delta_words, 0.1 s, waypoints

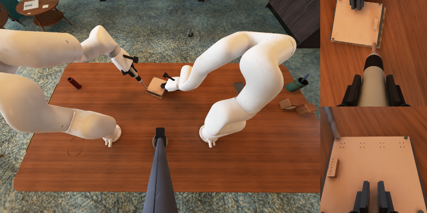R 30 729 513, -71 63 31, 40 0 92, 10. L -180 578 515, 42 90 -8, -26 3 -97, 31. Camera 786, 0 91 42, 100 0 0

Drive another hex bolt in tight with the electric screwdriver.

R right 1 down 7 near 2 tipright 1 L right 15 up 8 near 3 tipaway 1 tipleft 5 close 31
